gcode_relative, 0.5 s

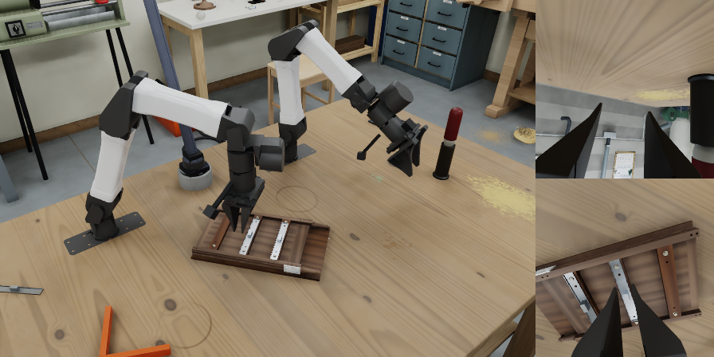R 345 -66 93, -2 3 -100, -82 -57 0, 18. L 418 456 85, 74 30 -61, -35 94 3, 53. Camera 1027 -464 782, -67 47 -58, 59 81 -2

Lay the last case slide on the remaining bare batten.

T1 G91 G1 X24.9 Y-114.4 Z16.0 A-0.3 B-0.3 C-11.3 S17.7
T2 G91 G1 X-32.1 Y76.9 Z30.8 A9.0 B-25.0 C11.8 S65.8
